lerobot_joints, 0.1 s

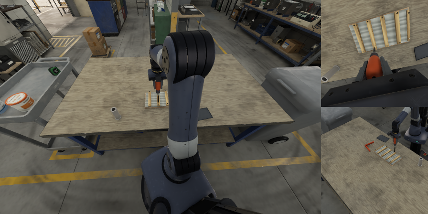R joints 11 27 82 0 72 7, 498 -86 207, 0 0 -100, -31 -95 0, 34. Torso joints 430. Base. Camera 9 122 688, 55 -25 -80, -42 -91 0
{"j1.pos": 11.2, "j2.pos": 26.6, "j3.pos": 81.7, "j4.pos": 0.1, "j5.pos": 71.7, "j6.pos": 6.8, "grip.pos": 31, "t1.pos": 430.0, "forward.pos": 0.0, "left.pos": 0.0, "turn_left.pos": 0.0}

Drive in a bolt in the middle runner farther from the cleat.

{"j1.pos": 11.2, "j2.pos": 26.5, "j3.pos": 81.6, "j4.pos": 0.1, "j5.pos": 71.8, "j6.pos": 6.8, "grip.pos": 22, "t1.pos": 430.1, "forward.pos": -0.1, "left.pos": 0.0, "turn_left.pos": 0.0}
